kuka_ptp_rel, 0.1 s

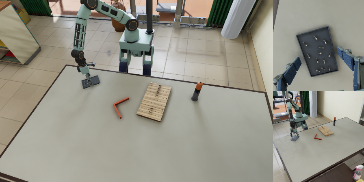R joints 52 45 23 102 -26 39 40, 444 -281 27, 0 0 -100, 81 59 0, 110. Torso joints 313. Base. Camera 1196 396 1025, -57 -20 -80, -24 97 -8

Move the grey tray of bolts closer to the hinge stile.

PTP_REL {A1 -0.13, A2 0.27, A3 -0.18, A4 -0.01, A5 -0.10, A6 -0.29, A7 0.08}
